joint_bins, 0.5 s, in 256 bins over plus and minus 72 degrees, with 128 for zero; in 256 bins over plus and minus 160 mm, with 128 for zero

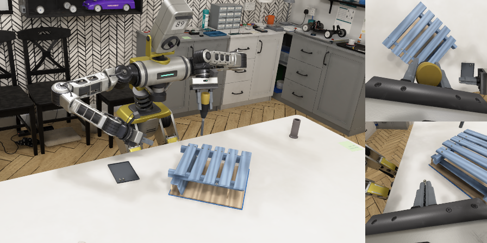R joints 46 85 -60 110 -39 61 -99, 359 -243 119, 3 84 -54, 97 9 20, 2. L joints 110 8 -81 85 -94 90 -122, 481 -57 297, 41 -14 -90, -34 -94 -1, 36. Torso joints 320. Base. Camera 1645 -1066 944, -72 55 -42, 58 81 7

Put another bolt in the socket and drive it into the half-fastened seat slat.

117 118 128 128 167 121 118 0 133 111 137 127 136 128 119 61 128 128 128 128
